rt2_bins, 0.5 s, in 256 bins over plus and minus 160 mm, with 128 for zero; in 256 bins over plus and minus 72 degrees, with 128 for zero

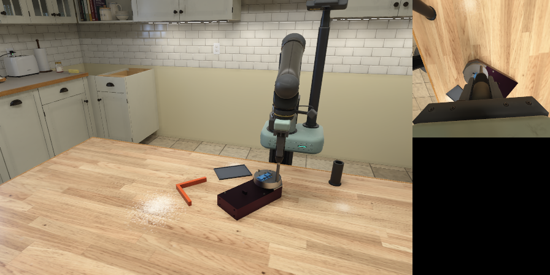R 626 39 199, 0 0 -100, 100 0 0, 30. Base. Camera 1518 95 608, -87 -32 -38, -34 94 -2

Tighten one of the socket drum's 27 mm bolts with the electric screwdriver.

0 128 128 128 128 128 128 254 128 128 128
